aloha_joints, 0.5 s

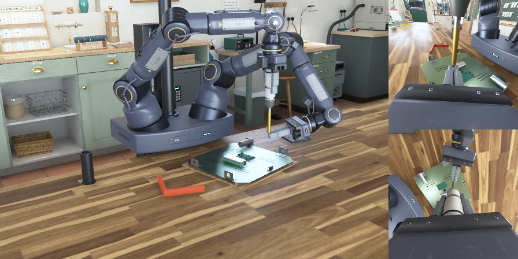R joints -32 54 30 57 -35 91 -24, 455 140 288, 0 0 -100, 99 -12 0, 35. L joints 11 59 -15 76 46 99 31, 459 152 120, -37 -90 -23, -92 39 -2, 2. Torso joints 481. Base. Camera 1546 -836 614, -81 50 -31, 53 85 -2
[0.191, 1.037, -0.268, 1.327, 0.796, 1.733, 0.540, 0.01, -0.562, 0.950, 0.520, 0.999, -0.614, 1.581, -0.415, 0.32, 0.481, 0.000, 0.000, 0.000]

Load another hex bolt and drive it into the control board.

[0.192, 1.039, -0.267, 1.324, 0.797, 1.736, 0.542, 0.00, -0.540, 0.965, 0.581, 0.990, -0.657, 1.606, -0.781, 0.00, 0.482, 0.000, 0.000, 0.000]
